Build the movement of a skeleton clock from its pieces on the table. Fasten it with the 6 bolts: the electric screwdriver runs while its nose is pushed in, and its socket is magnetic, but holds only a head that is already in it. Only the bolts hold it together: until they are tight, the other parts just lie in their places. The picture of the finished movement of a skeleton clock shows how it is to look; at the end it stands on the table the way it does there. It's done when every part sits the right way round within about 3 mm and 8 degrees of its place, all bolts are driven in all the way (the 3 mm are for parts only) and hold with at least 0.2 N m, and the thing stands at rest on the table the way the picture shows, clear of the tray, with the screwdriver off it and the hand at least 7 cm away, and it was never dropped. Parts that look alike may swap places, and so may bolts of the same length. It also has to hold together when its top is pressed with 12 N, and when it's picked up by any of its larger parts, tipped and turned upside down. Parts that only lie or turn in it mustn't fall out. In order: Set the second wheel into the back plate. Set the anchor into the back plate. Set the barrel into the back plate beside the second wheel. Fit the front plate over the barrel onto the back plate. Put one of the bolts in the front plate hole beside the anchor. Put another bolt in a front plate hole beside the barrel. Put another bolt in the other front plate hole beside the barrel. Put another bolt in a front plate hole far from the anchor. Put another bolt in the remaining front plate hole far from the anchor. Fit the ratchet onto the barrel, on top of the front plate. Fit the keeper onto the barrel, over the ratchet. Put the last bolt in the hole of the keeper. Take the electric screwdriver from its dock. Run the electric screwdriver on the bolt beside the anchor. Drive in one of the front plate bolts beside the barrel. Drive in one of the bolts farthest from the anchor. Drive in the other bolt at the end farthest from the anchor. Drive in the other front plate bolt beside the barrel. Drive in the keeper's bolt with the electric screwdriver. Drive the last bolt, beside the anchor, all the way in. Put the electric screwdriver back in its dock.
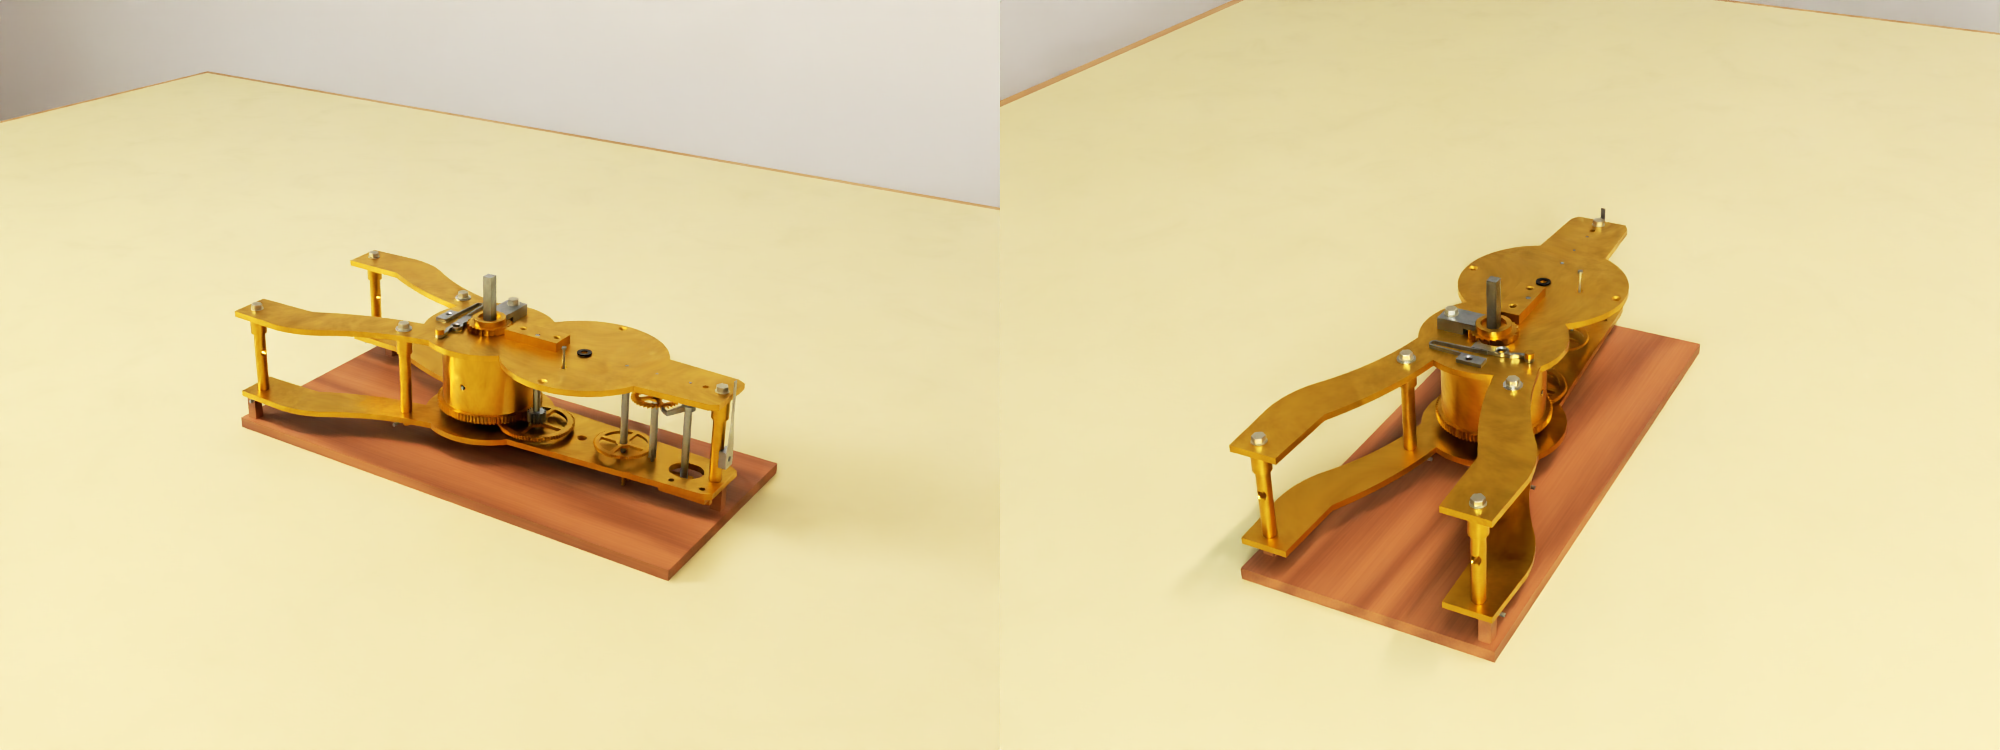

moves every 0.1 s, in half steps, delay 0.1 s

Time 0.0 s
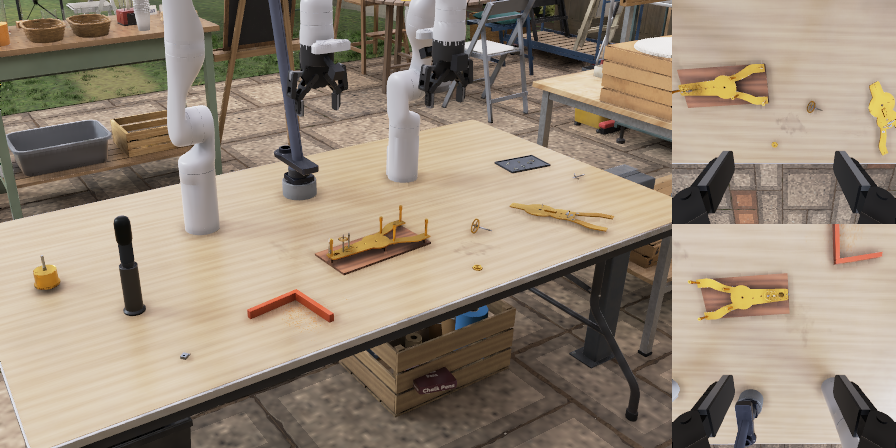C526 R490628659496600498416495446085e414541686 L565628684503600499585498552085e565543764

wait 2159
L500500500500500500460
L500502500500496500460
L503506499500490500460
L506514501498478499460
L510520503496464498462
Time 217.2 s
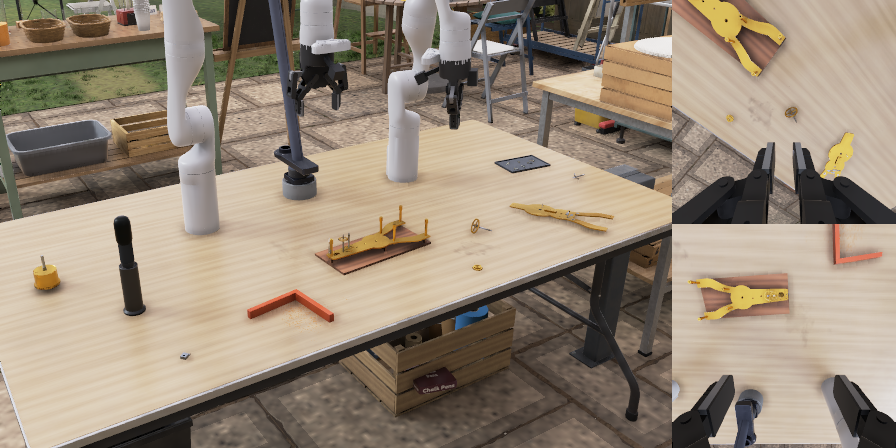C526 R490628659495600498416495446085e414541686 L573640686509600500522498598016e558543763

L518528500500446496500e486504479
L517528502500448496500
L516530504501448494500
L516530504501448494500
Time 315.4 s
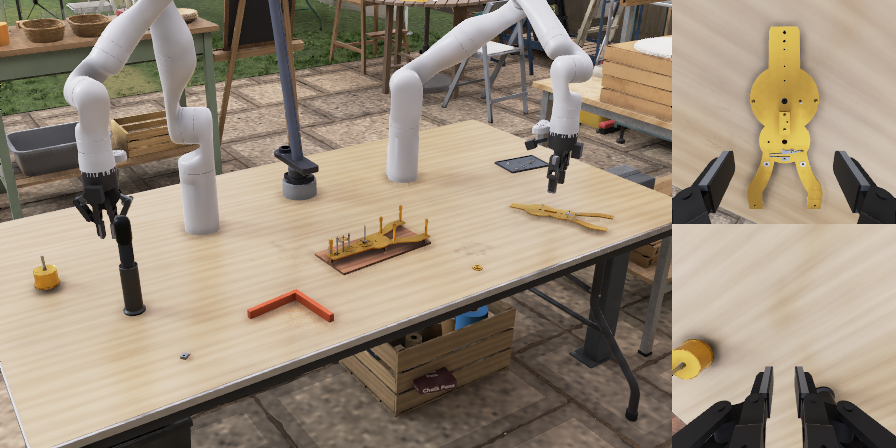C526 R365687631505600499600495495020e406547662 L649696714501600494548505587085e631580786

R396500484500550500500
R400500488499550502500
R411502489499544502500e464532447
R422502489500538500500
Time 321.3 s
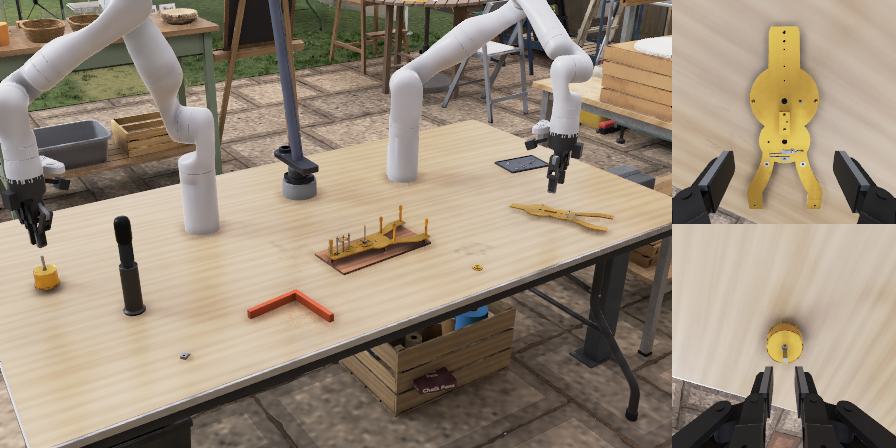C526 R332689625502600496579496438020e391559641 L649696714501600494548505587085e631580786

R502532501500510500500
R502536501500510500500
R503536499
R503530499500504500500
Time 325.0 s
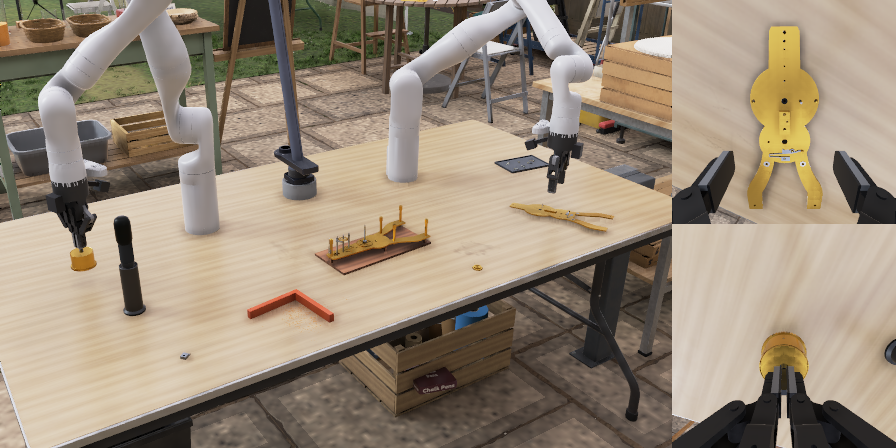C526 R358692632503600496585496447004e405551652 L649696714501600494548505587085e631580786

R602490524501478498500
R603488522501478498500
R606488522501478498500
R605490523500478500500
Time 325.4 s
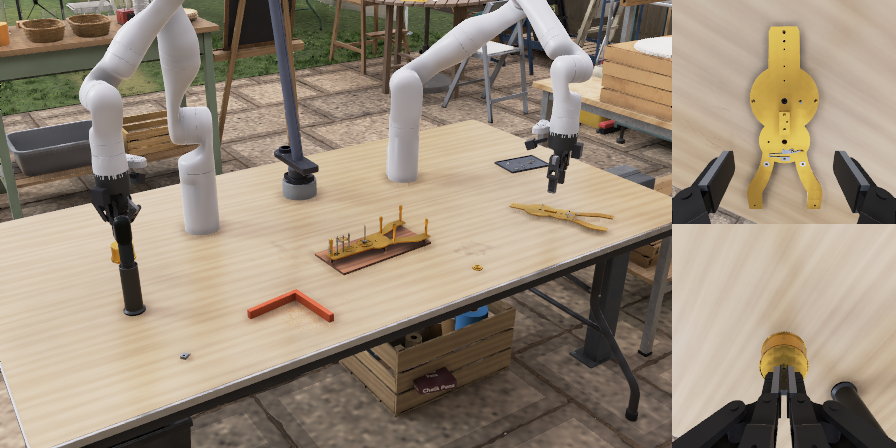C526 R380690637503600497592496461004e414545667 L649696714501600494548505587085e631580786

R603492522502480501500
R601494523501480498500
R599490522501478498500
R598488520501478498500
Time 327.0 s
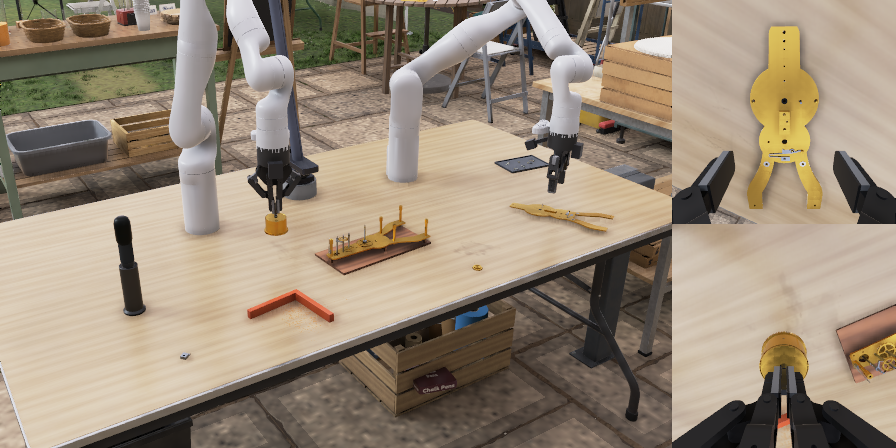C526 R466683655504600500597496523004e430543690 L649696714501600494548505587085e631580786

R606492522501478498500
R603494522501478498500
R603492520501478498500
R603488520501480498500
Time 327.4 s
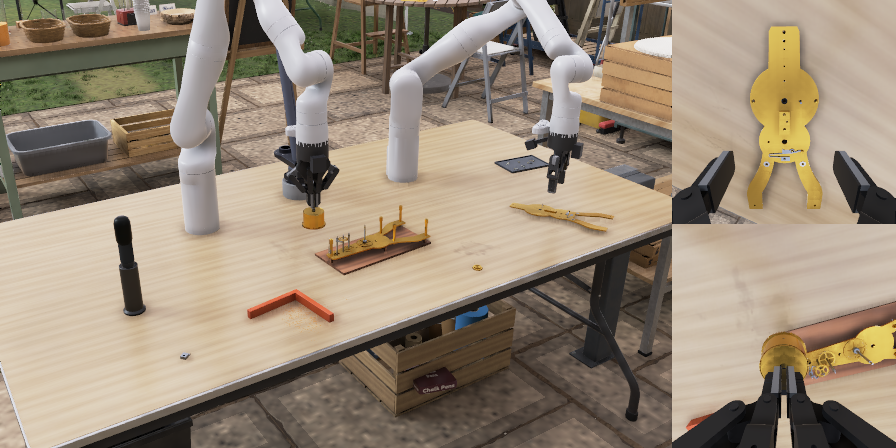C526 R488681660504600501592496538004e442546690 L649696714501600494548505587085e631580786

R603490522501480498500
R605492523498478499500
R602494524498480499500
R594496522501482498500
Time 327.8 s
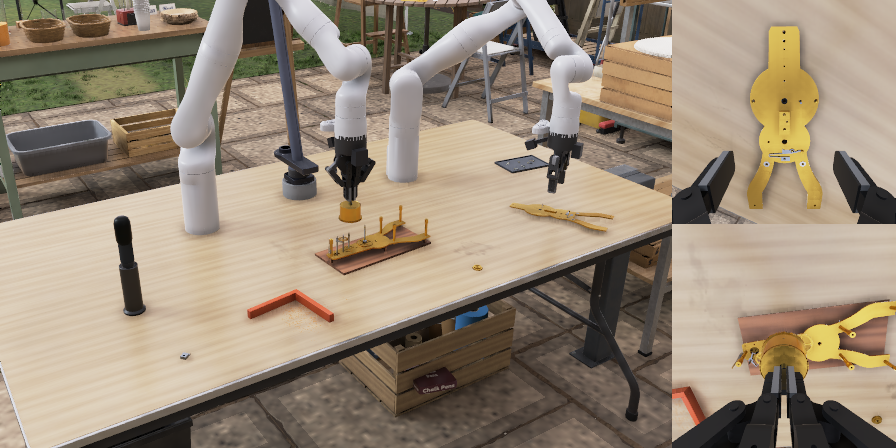C526 R510679665504600501585496552004e455552690 L649696714501600494548505587085e631580786

R572504517501484498500
R551510515501488498500
R527512509
R510508503
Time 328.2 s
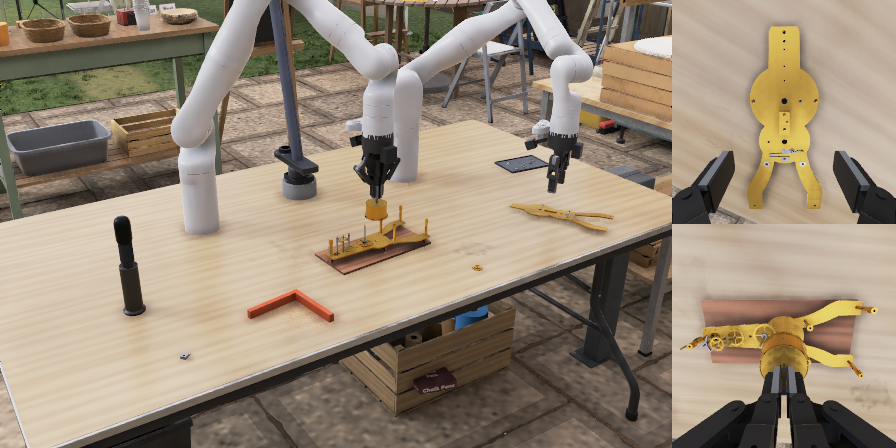C526 R521681668504600502580495559004e463556690 L649696714501600494548505587085e631580786

R503504499
hold
hold
hold
hold
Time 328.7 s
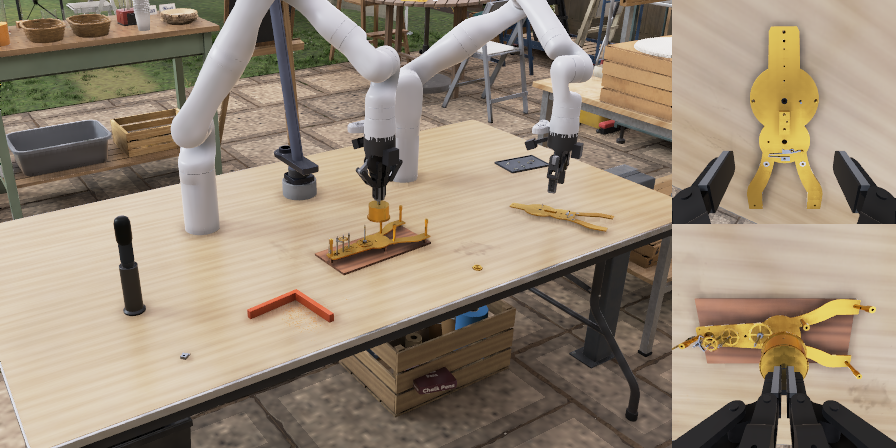C526 R521682668505600502581495559004e463556690 L649696714501600494548505587085e631580786

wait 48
R500502500
R500506500
R497516501
R497526501
R497534501
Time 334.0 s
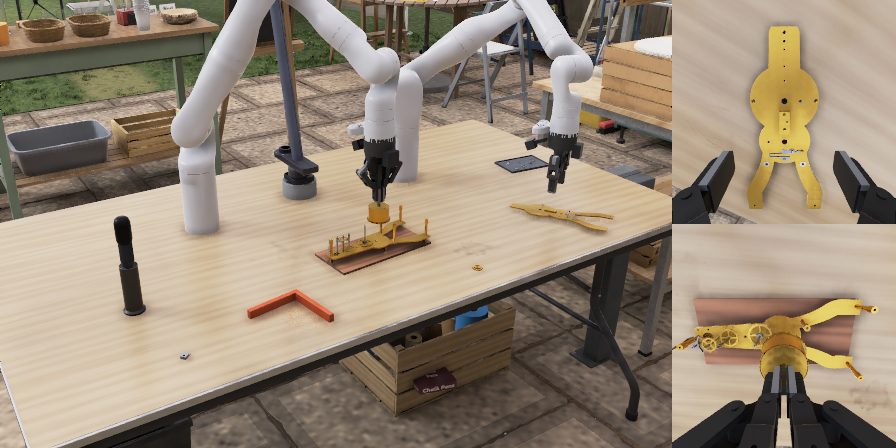C526 R521684668505600502581495559004e465557690 L649696714501600494548505587085e631580786

R499534502499500502500
R499530502497500505500
R503524504494500511500
R506516501490500515500
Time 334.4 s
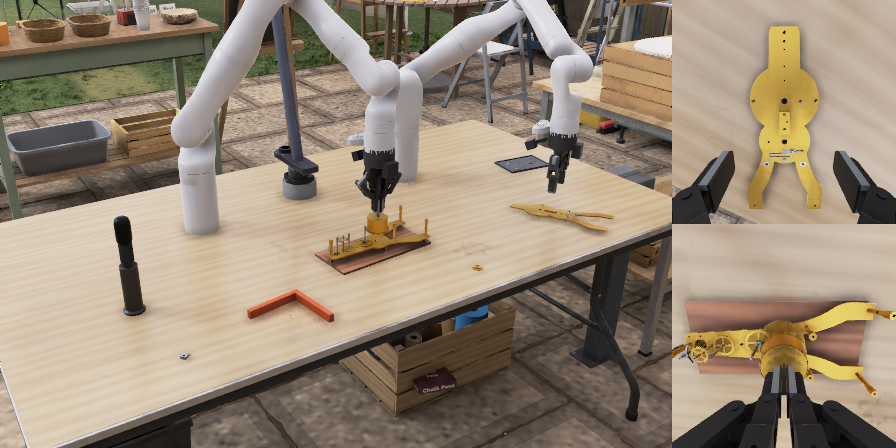C526 R521691668502600501581498559004e470561690 L649696714501600494548505587085e631580786

R507514504488500519500
R505512503492500516500
R504510502495500509500
R500506500498500504500
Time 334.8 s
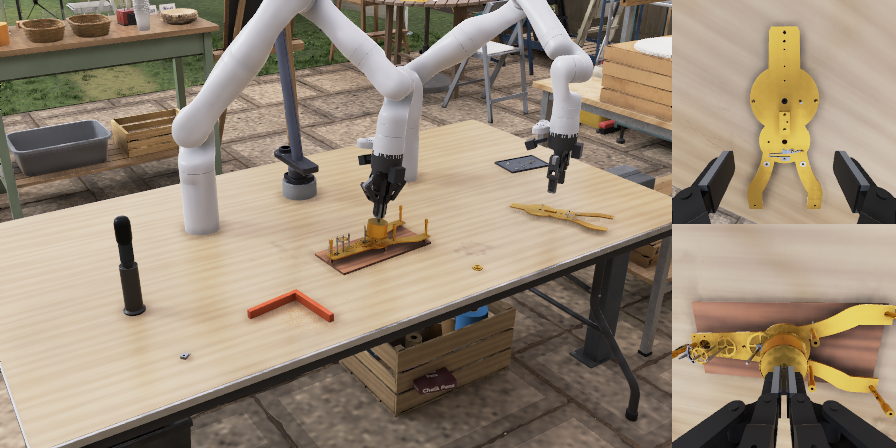C526 R522694668490599494580511559004e477566695 L649696714501600494548505587085e631580786

R499506502
hold
R500502500e504504509
R500502500
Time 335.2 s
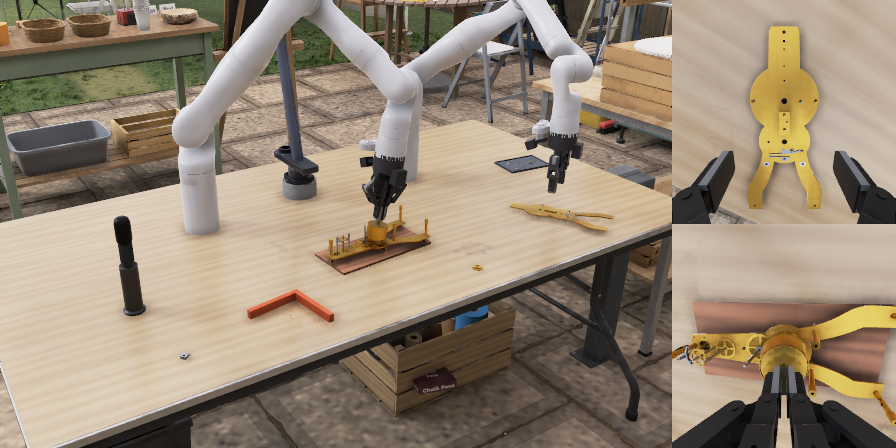C526 R522695668489599494580512559004e478567695 L649696714501600494548505587085e631580786

R502502501
hold
R504502502
hold
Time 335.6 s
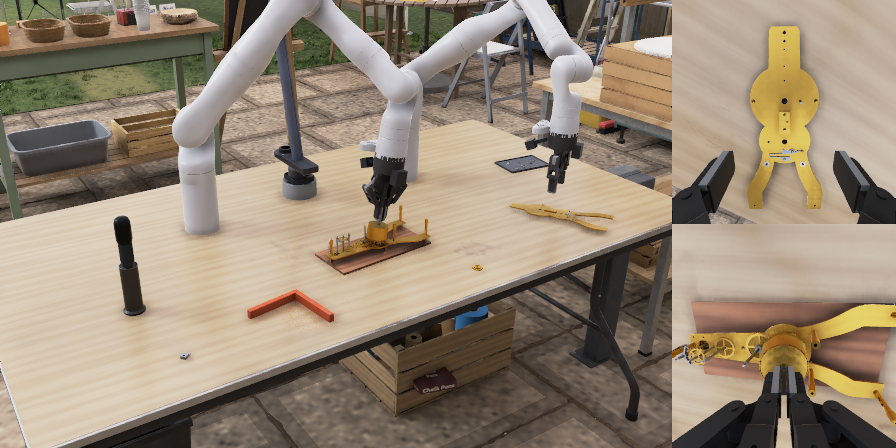C526 R522696668490599494580512559004e479568696 L649696714501600494548505587085e631580786

R503500504
hold
R501498503
hold
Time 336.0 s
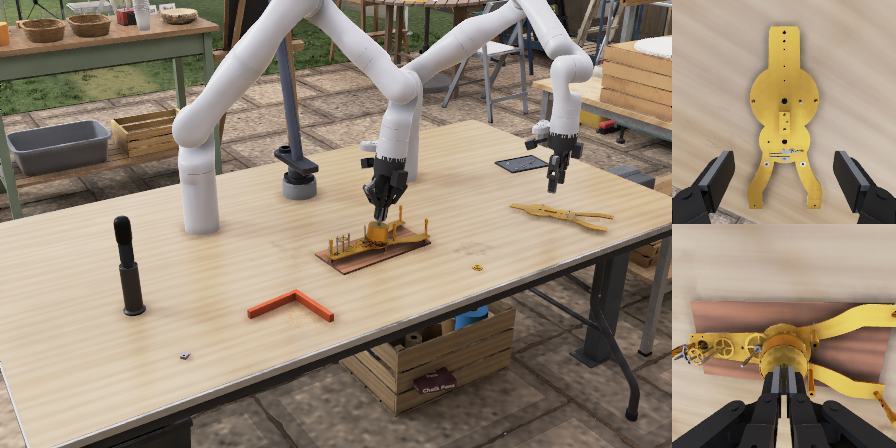C526 R522696668489599493580513559004e479568696 L649696714501600494548505587085e631580786

R499498502502500496500
hold
R497498501504500497500
R497498501504500497500
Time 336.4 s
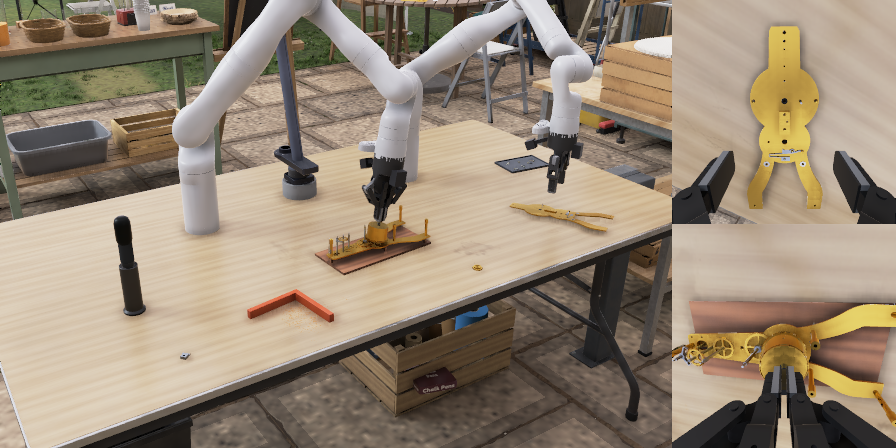C526 R522696668491599494580511559004e478567696 L649696714501600494548505587085e631580786

hold
hold
R500500500
hold
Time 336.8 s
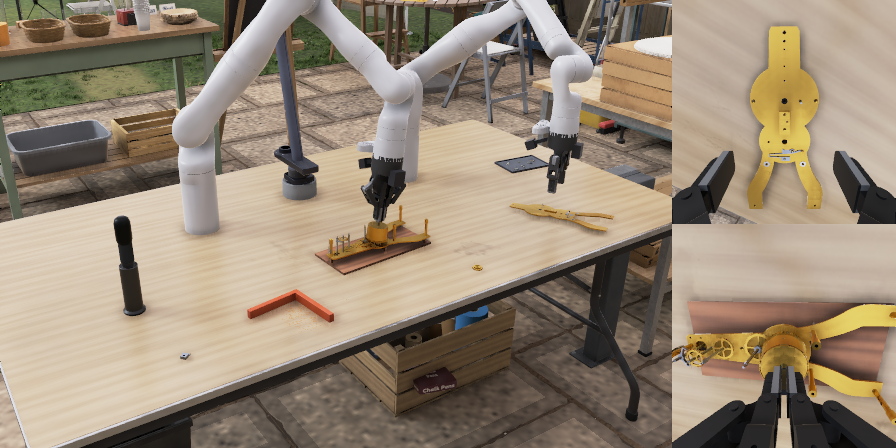C526 R522696668492600494580510559004e477566696 L649696714501600494548505587085e631580786

hold
hold
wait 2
R498498499501500498500
R498500499502500496500
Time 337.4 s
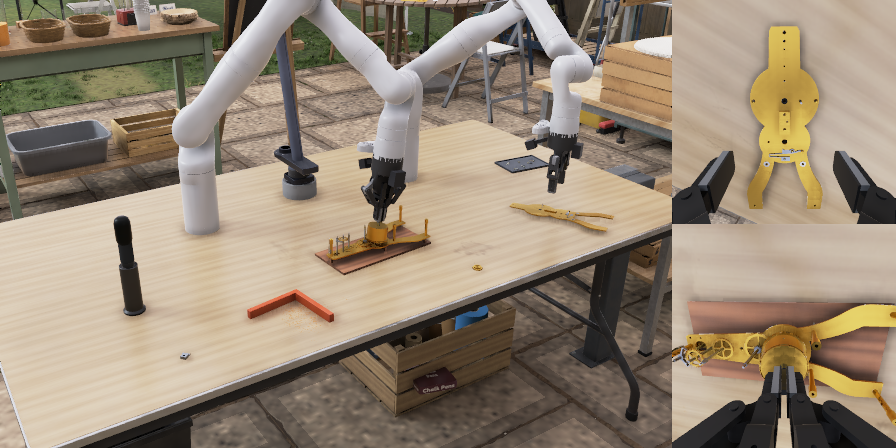C526 R522696668492600495580510559004e477566695 L649696714501600494548505587085e631580786

R498500499504500497500
R496500498504500497500
R496500498503500495500
R498500499503500495500
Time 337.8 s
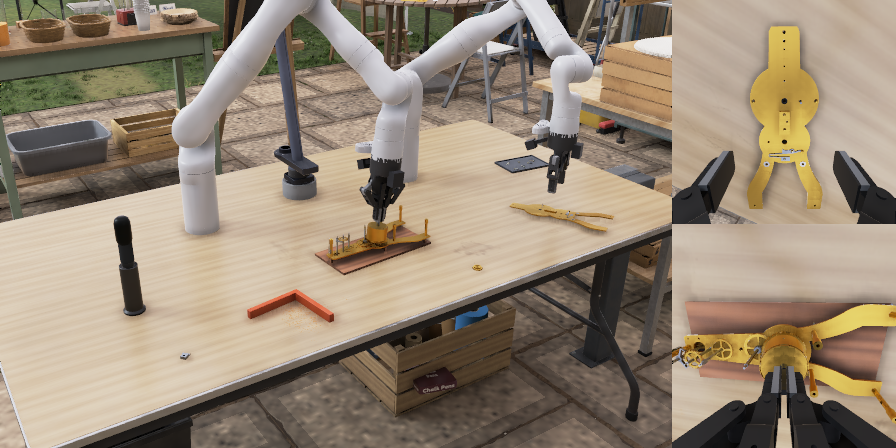C526 R521696668495600497580506559004e475564694 L649696714501600494548505587085e631580786

R498500499504500497500
R498500499502500496500
R498500499503500495500
R498500499503500495500
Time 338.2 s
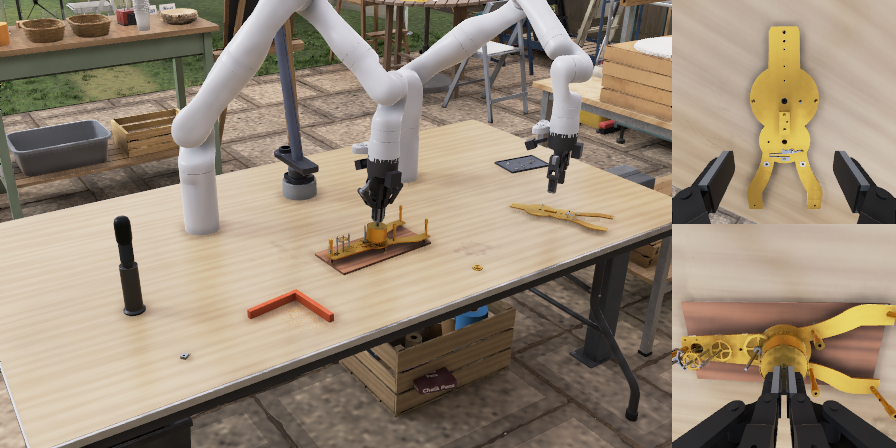C526 R521696668498600498581503559004e474564692 L649696714501600494548505587085e631580786

R498500499505500496500
R498500499503500495500
R498500499503500495500
R498498499502500496500
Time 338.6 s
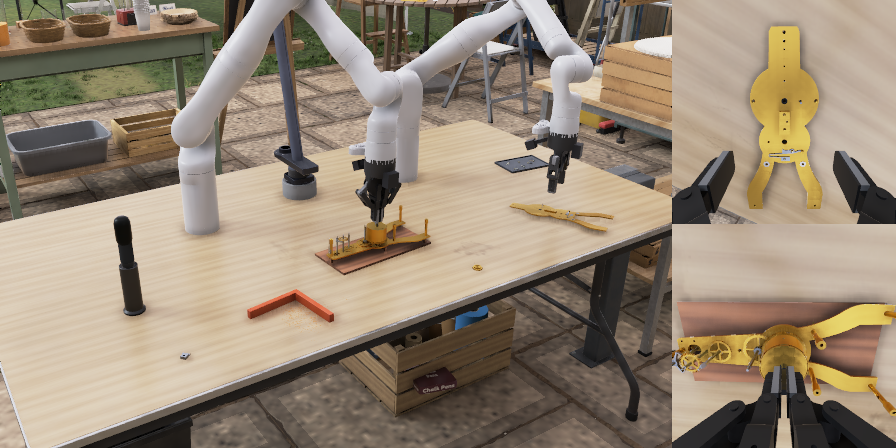C526 R520696667502600501581498559004e471562690 L649696714501600494548505587085e631580786

R499498497504500497500
R499498497502500496500
hold
hold
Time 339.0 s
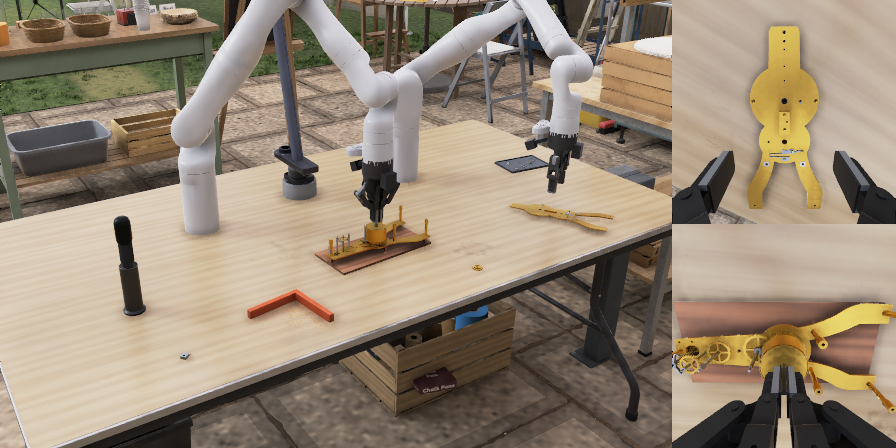C526 R520696667504600502580495559004e470561689 L649696714501600494548505587085e631580786

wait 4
R500498500
R500496500
hold
R500498500500500500514
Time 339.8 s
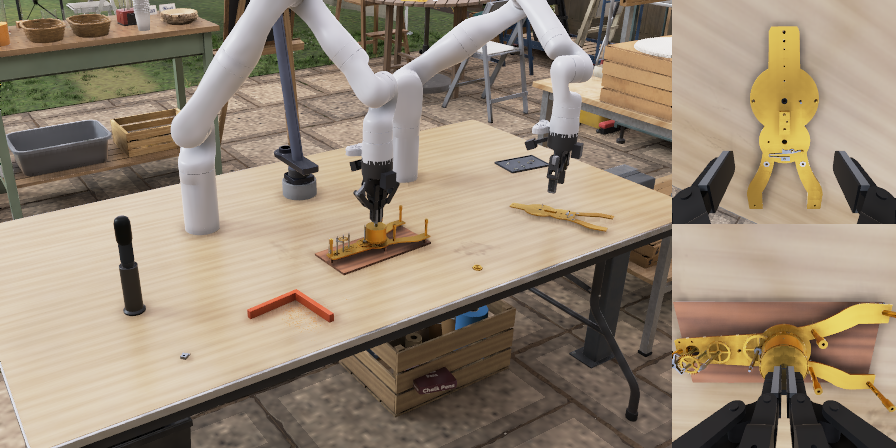C526 R520696667504600502581495559004e470561689 L649696714501600494548505587085e631580786

R500500500500500500508
hold
hold
hold
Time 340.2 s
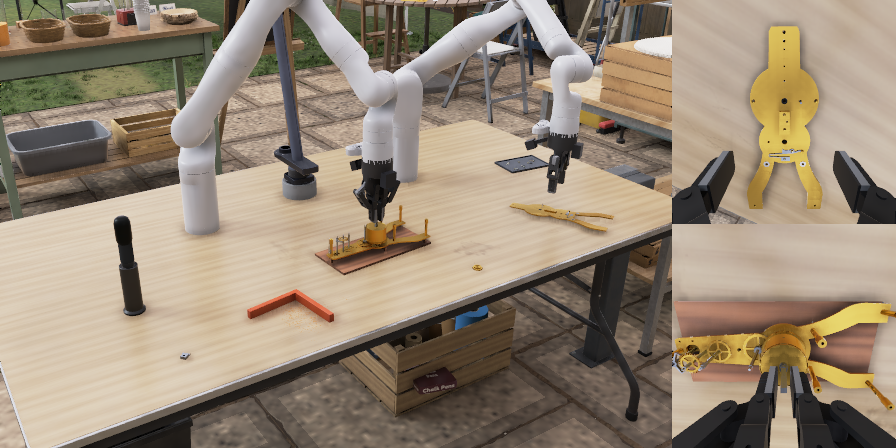C526 R520696667504600502580495559015e470561689 L649696714501600494548505587085e631580786

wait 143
R500498500 L501502498
R500492500 L501508498
R500484500 L501518498
R500472500 L501532498502500501500
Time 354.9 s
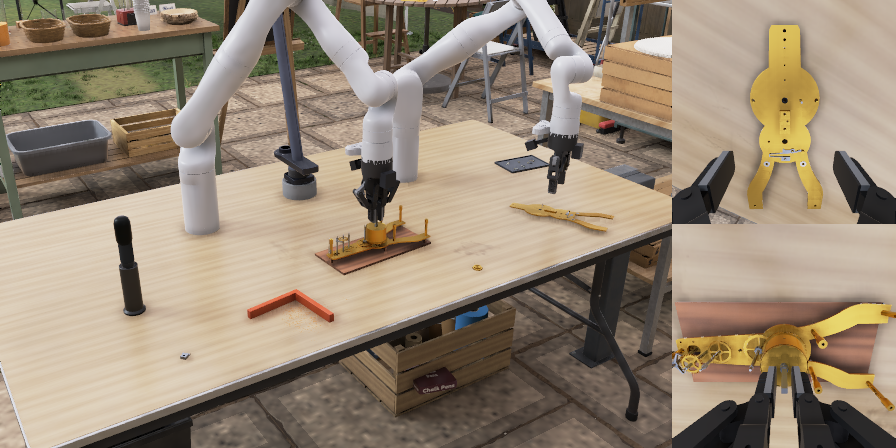C526 R520695667504600502580495559014e469561689 L649696714501600494548505587085e632580786

R497464501 L501544498
R498458499 L504552497
R498460499 L505550496
R501470498 L502540496
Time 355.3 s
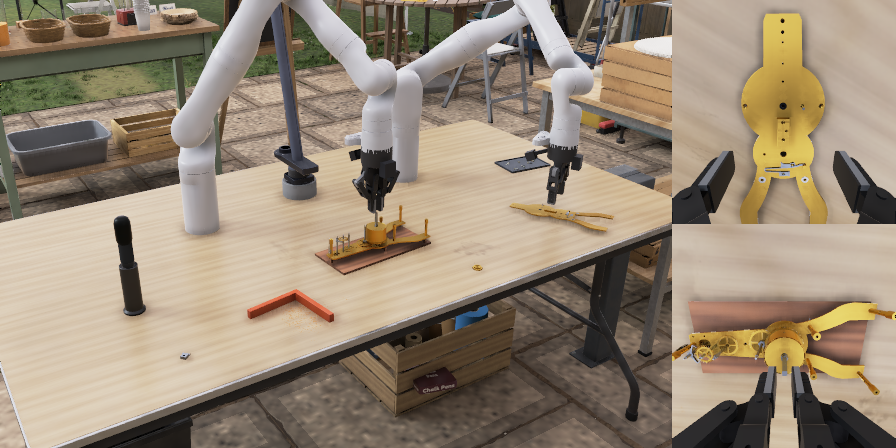C526 R520687667505600502580495559014e464557690 L649707713500600495548505587085e636586782

R500482500 L503528499
R498492499 L500520500
L498516499
R501500498 L499510502
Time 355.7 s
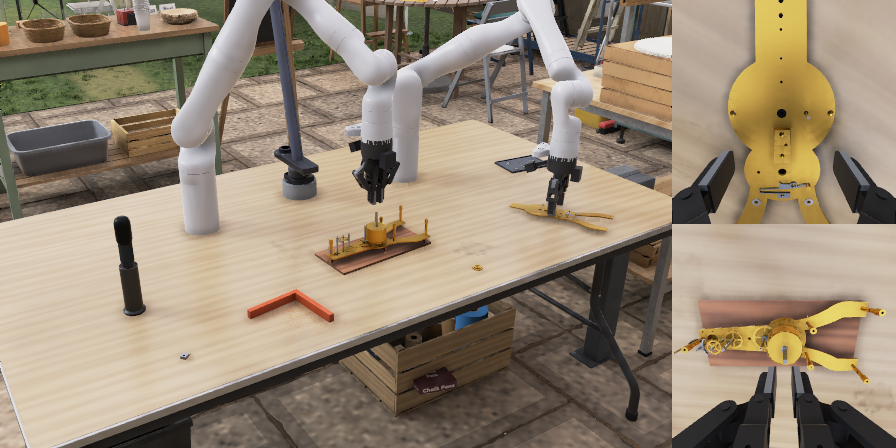C526 R519683667504600502580495559014e463556690 L650712713500600495548505587085e638589780

L497506501
hold
hold
L500500500502500501460
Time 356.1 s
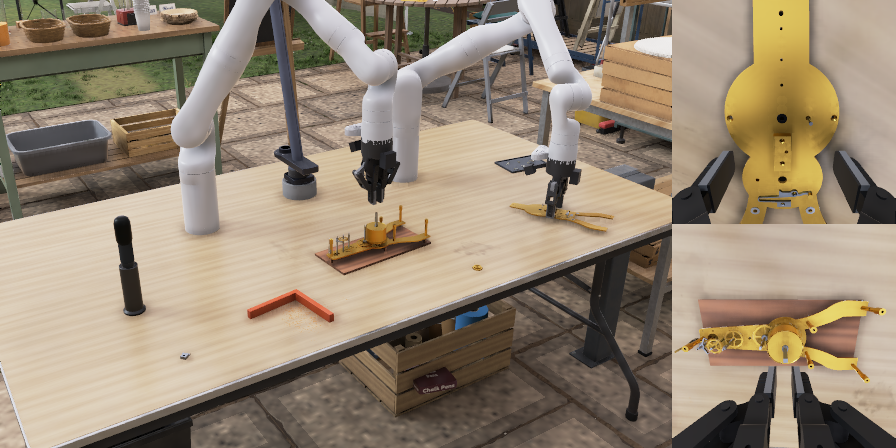C526 R520683667504600502580495559014e463556690 L649714713500600495548504587085e638589780

L500500500502500501460
L500500500500500500460
L502500501500500500460
L499504502499500502490
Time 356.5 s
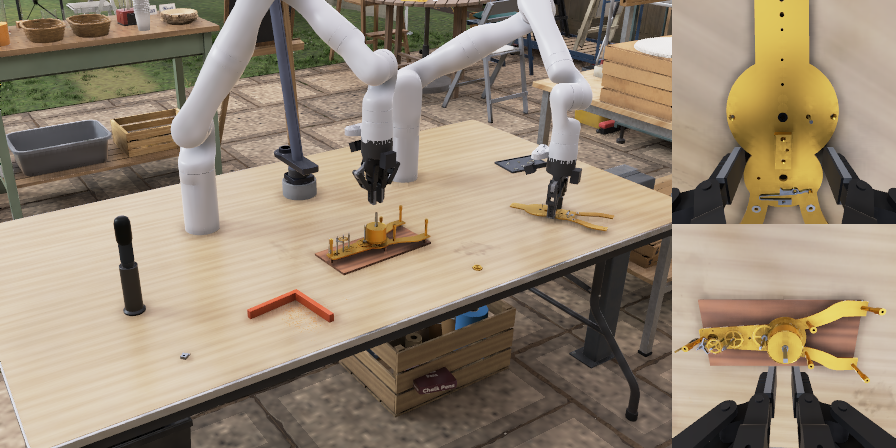C526 R520683667504600502580495559014e463556690 L649713713501600496548504587068e638589780

L499504502500500500490
L499504502500500500490
hold
hold
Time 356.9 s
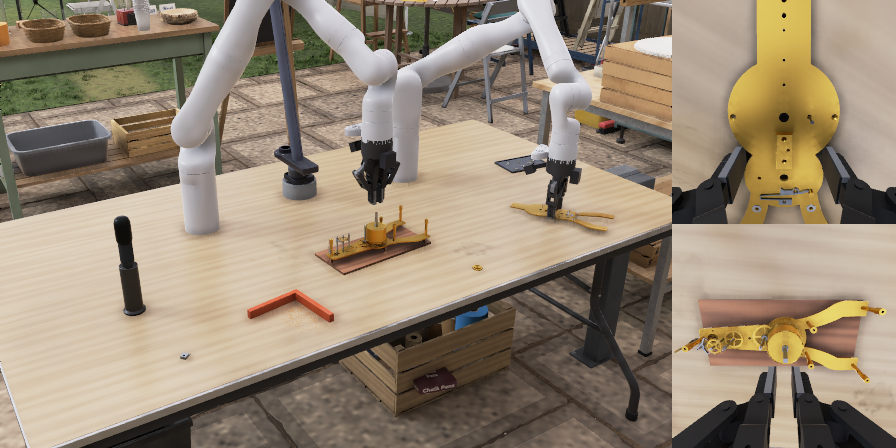C526 R520683667504600502580495559014e463556690 L649713713501600496549504587068e638589779

hold
hold
hold
hold
hold
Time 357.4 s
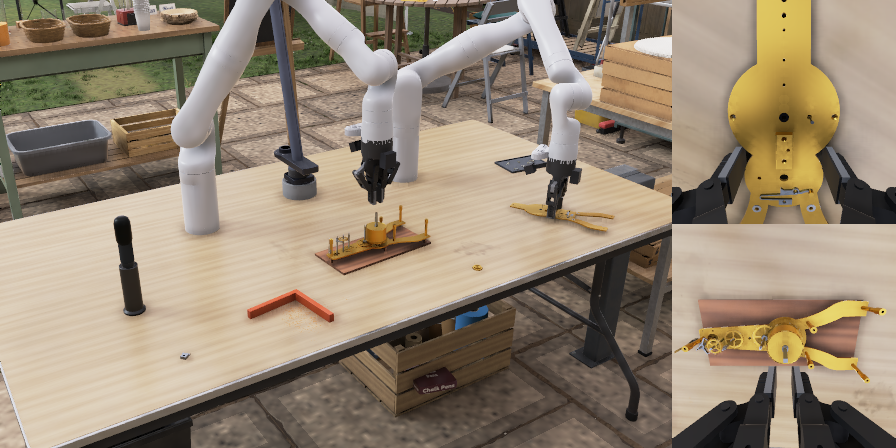C526 R520683667504600502580495559014e463556690 L649713713501600496549504587068e638589780

hold
hold
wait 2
R498500499
R491500495 L500498500
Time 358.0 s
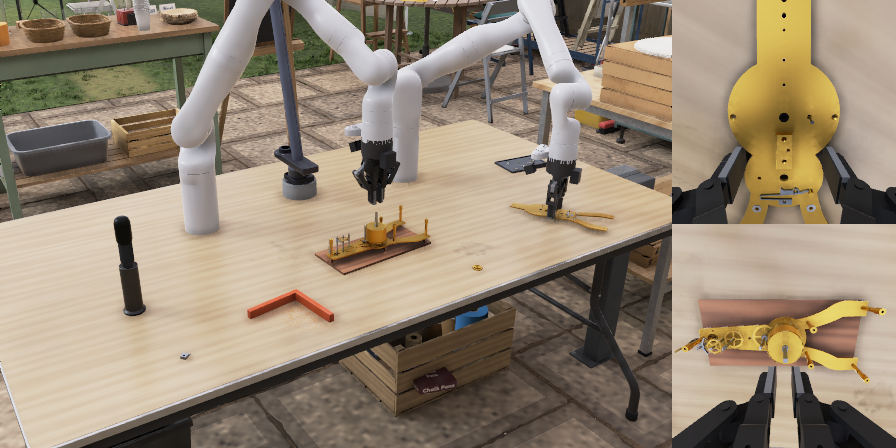C526 R520683667504600502580495559014e463556690 L649713713501600496549503587068e638589779

R480498487 L501490498
R461496475 L494476495500498500500
R444494464 L486460488499494497500
R427494458 L463450476499490497500
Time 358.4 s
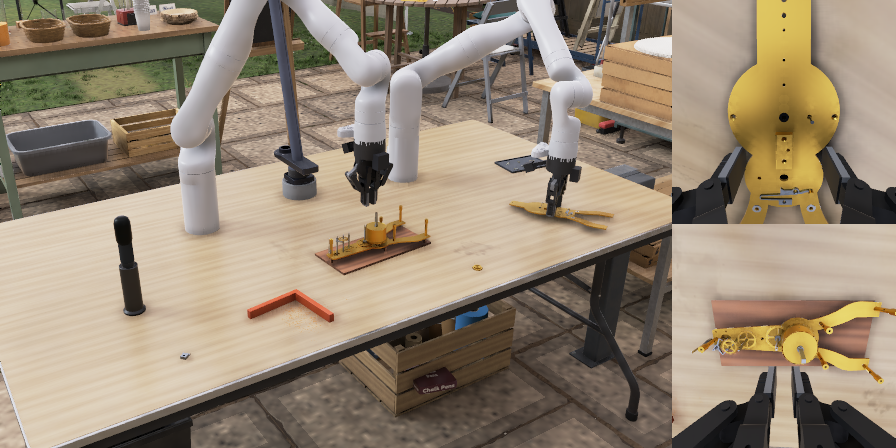C526 R512683662504600502580495559014e458554688 L648709712501600496547504588068e636586779

R417494452 L439450466500486500500
R412492452 L422454455501482498500
R414490453 L417460452503478499500
R414492453 L411466451502476501500e460464447
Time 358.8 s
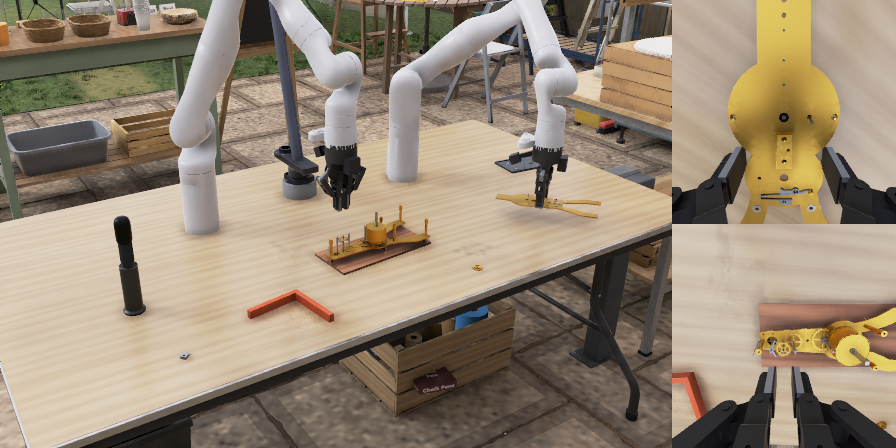C526 R494681652505600502580495559014e447549684 L633700703502600497534502594068e627576770

R413494450 L411470451500476500500
R413494446 L410472448500476500500
R414492439 L411470447500476500500
R413490439 L412468445500476500500
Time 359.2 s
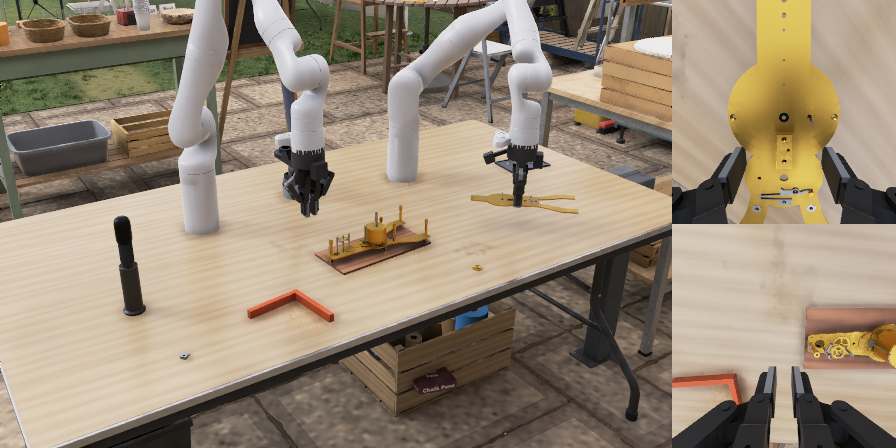C526 R478680642505600502580495559014e439546682 L616695694502600498518502598068e620570761

R411492442 L410468444500476500500
R420492449 L404472441500478500500
R431496459 L403476445502478501500
R451496472 L407478445500476500500
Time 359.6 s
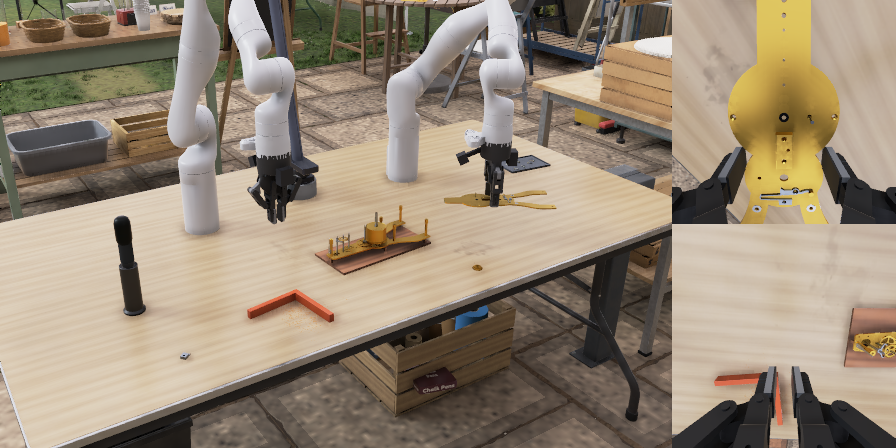C526 R458678629505600502580495559014e431545678 L593689681503600500497500600068e605565745

R471496482 L411476442500476500500
L408482443500476500500
R496500498 L404486446500476500500
L402490446500476500500
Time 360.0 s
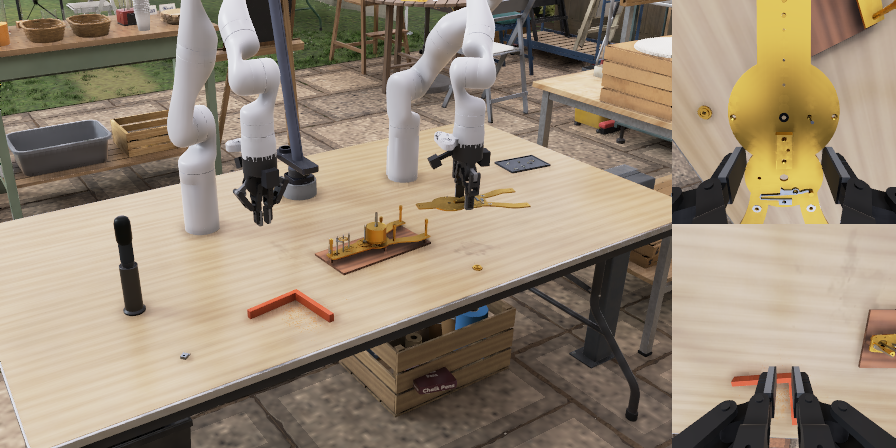C526 R454678627505600502580495559014e429545678 L576685671503600501481500598068e596564736

L402490442500476500500
L404492441500476500500e446520436
L408496443500474500500
L409496446500474500500
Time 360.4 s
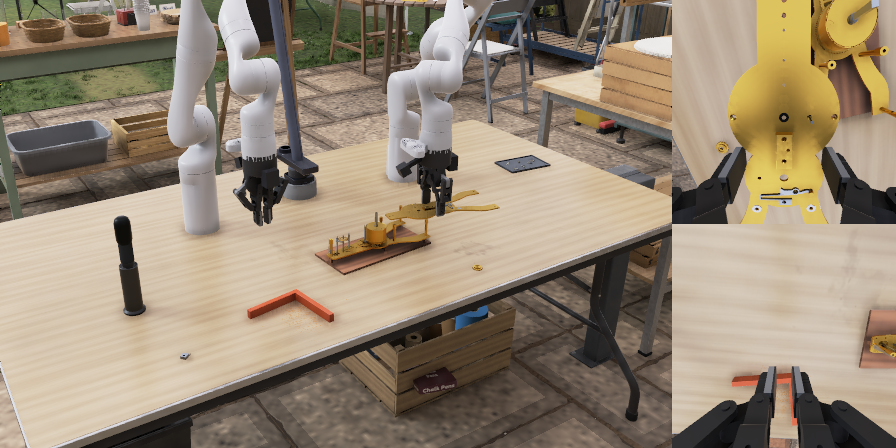C526 R454678627504600502580495559014e429545678 L553684658502600502460499592068e581568719

L407498449500476500500
L414496453500480500500
L429498458499482502500
L453500469499488502500
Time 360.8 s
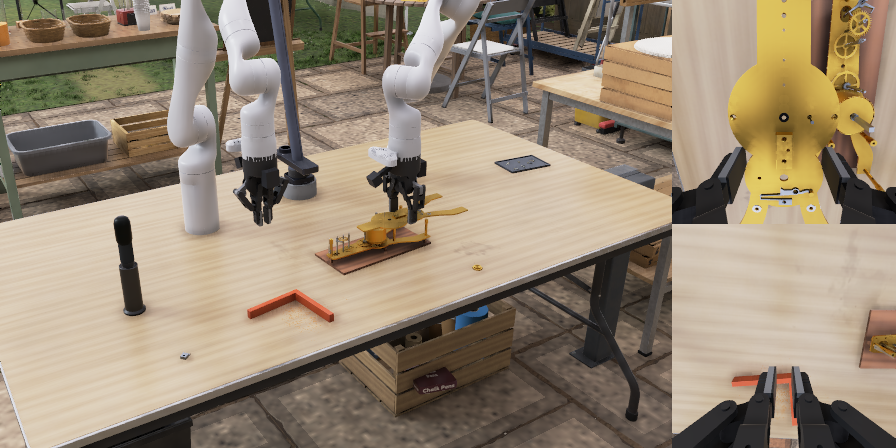C526 R454678627504600502580495559014e429545678 L536684649502600503447498585068e571572711

L473500483500492500500
L489498492
hold
L501498498
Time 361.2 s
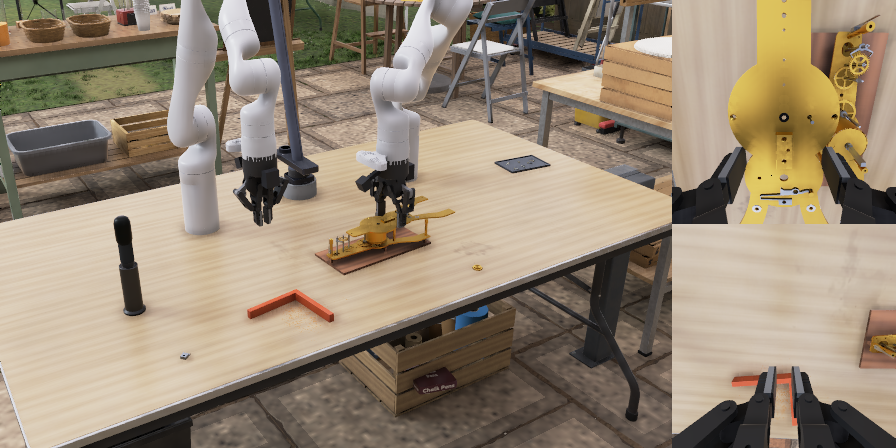C526 R454678627504600502580495559014e429545678 L531684645501600503442498582068e565575707

hold
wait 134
L499496502
L494498508
L485498519
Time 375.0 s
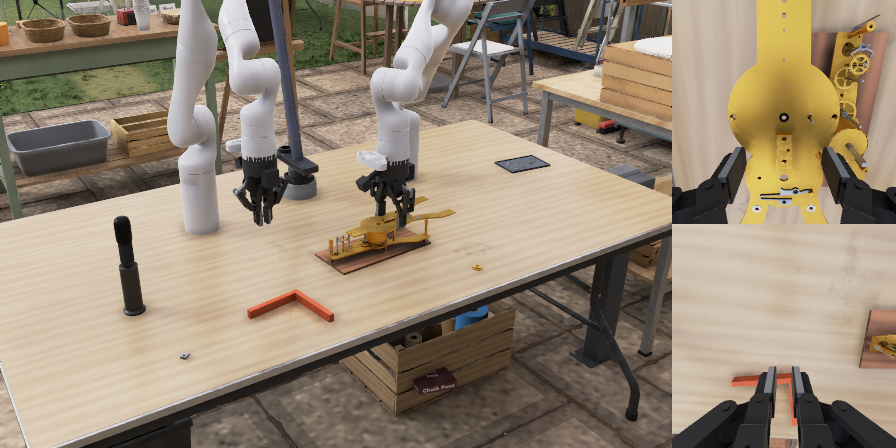C526 R454678627504600502580495559014e429545678 L531684646501600503442498582068e565575707

L476498533
L470496545500500500500
L468494553501500503500
L467496555
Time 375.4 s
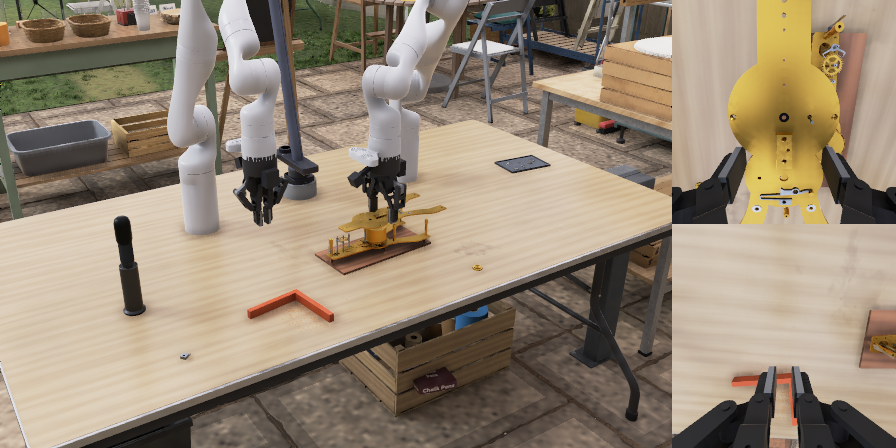C526 R454678627504600502580495559014e429545678 L525684655500600503442498582068e563570711

L469500547
L472504537
L484508521
L495512509
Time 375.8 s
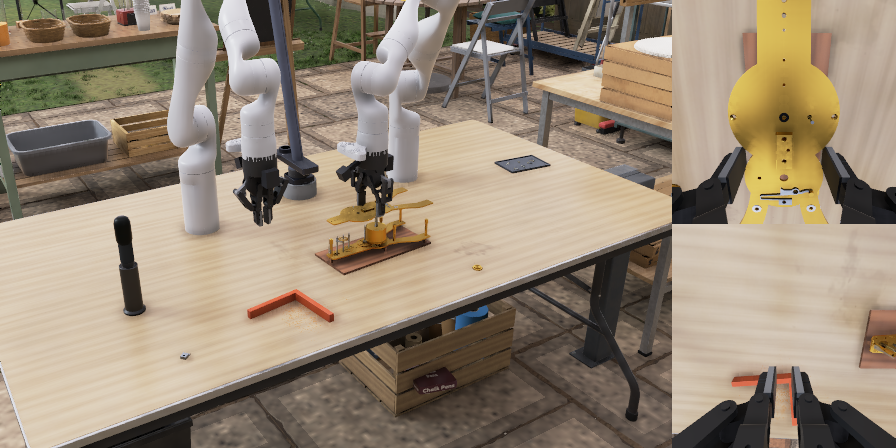C526 R454678627504600502580495559014e429545678 L519685662500600503442497582068e561567714

L501510503
L502508501
L503506499
L502506501
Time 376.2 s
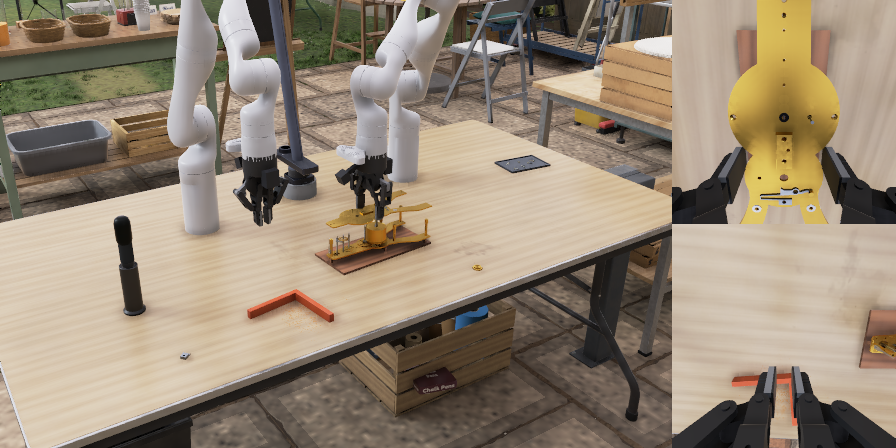C526 R454678627504600502580495559014e429545678 L520688663500600504442497582068e561568713

hold
L500500500
L499500502
hold
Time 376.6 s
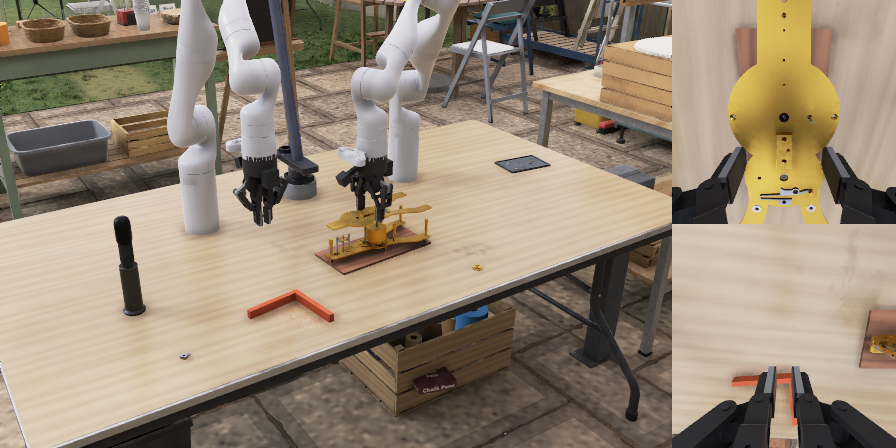C526 R454678627504600502580495559014e429545678 L520689663500600504442497582068e561568713

L500498500
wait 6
L500498500
L500500500
L500504500
